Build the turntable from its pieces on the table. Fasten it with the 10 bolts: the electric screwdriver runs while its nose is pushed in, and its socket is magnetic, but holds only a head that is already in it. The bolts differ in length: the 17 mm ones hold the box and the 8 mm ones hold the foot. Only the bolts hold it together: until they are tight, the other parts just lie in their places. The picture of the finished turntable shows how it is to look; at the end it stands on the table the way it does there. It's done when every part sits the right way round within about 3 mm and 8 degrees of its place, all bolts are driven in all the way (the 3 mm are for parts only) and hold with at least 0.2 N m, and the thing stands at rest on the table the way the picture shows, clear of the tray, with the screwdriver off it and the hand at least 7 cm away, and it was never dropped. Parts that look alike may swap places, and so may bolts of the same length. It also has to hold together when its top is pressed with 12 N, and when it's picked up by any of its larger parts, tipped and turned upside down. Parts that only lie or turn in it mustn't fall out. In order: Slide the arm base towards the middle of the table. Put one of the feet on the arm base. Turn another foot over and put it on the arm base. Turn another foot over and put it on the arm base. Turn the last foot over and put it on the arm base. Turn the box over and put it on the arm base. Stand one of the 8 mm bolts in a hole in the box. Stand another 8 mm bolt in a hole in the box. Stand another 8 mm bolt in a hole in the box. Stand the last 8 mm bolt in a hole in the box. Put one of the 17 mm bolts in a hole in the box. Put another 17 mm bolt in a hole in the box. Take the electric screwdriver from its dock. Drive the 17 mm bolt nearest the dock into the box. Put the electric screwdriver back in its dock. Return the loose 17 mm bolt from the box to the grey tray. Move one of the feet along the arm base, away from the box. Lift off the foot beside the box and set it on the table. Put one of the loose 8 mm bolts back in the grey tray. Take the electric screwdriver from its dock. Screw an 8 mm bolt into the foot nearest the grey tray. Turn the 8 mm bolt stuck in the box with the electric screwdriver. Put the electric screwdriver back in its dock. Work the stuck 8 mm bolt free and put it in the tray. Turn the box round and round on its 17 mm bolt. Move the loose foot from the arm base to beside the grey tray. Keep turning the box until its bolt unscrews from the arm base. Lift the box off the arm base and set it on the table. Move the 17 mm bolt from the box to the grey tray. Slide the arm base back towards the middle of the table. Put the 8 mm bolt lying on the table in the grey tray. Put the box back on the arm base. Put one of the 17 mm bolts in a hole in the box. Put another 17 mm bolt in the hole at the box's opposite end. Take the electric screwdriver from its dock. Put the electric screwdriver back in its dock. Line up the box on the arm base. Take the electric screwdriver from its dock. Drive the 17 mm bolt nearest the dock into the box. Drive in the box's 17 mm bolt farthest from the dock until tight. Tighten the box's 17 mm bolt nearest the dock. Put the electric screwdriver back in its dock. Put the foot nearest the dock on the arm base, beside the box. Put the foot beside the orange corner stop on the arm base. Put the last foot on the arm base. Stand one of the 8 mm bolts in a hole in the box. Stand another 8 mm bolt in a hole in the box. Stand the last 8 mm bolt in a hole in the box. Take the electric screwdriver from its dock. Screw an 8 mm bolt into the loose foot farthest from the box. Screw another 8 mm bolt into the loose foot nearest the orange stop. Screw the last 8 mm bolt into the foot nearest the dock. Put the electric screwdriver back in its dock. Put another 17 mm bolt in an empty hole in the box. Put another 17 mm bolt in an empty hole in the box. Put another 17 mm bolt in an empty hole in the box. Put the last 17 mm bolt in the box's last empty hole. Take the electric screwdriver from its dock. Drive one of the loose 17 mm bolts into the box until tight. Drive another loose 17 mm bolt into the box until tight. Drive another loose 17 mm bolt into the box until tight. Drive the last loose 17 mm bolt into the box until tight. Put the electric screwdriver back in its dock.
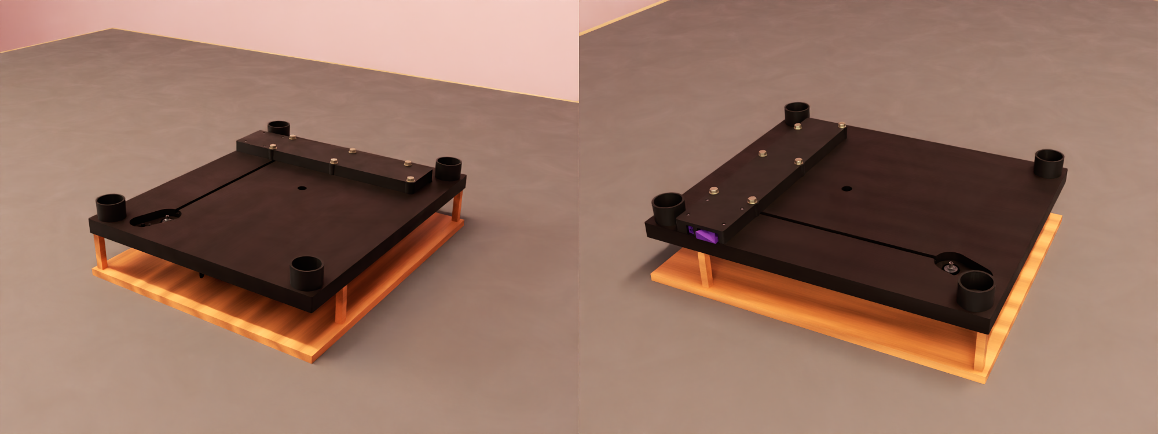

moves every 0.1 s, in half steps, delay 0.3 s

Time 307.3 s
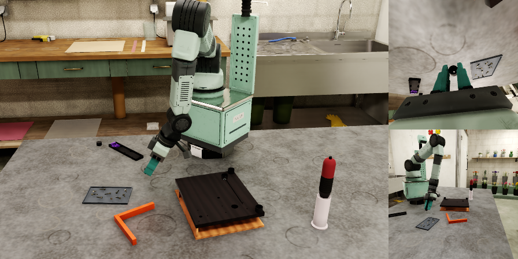C524 R468669533459591499488494401021e502535532

R562480403487484436500
R562478403490484432500
R560478407494484432500
R561480404500484431500
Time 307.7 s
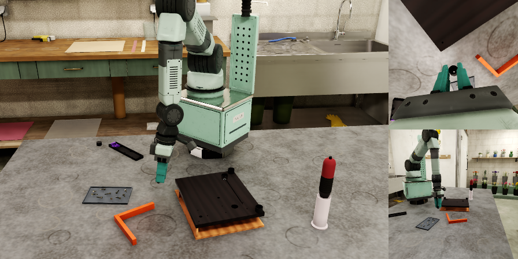C524 R480665513497599486494486401021e488528541

R561482404504482434500
R560484407509482438500
R558484408513484442500
R557486413514486448500
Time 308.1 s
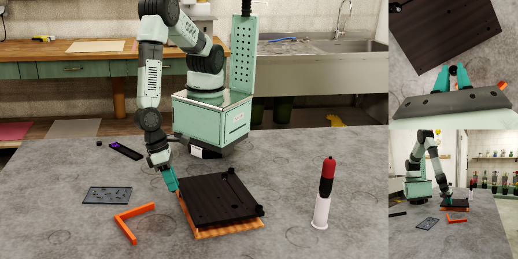C524 R494660491549587489500488401021e477537539

R552490418515488457500
R550494421513490465500
R544504432510492474500
R527522455506496483500
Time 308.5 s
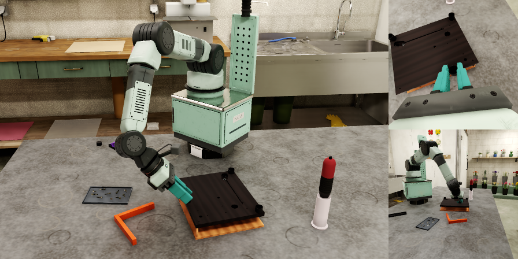C524 R504657475573568502507496400021e475559529

R516530475503498489500
R506522490502500495500
hold
hold
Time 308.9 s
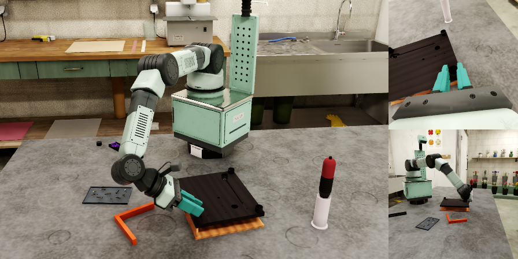C524 R510661465582557509511500401021e479579524

R500500500
hold
hold
hold
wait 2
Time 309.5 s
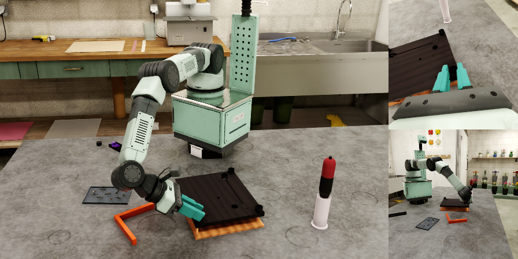C524 R511661465582557509511500401021e479580524

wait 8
R497506499
R495512498
R496516500
R500514500
R499510498
hold
R500504500
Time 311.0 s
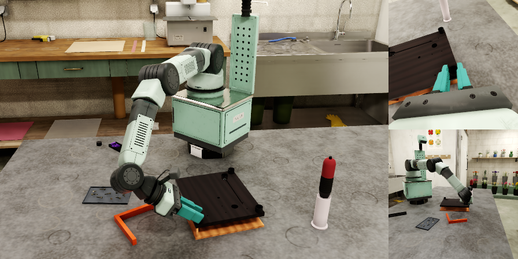C524 R510664465582557509511500401021e479583524

hold
hold
hold
hold
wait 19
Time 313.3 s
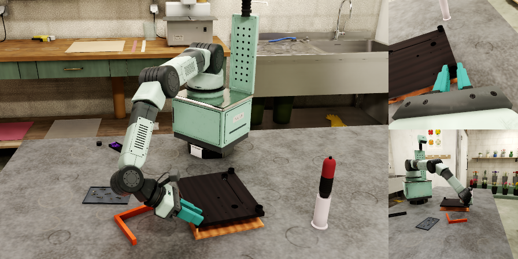C524 R510664464582557509511500401021e479584524

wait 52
R500500500
R500500500500500500514
R500500500500500500507
hold
hold
hold
hold
hold
hold
R500498500
R500496500
R500492500
R500486500
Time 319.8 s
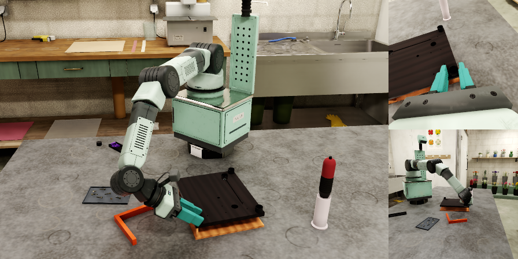C524 R510664464582557509511500401028e479584524

R495476503
R478468510497502504500
R455468518495506507514
R426482532492510511500
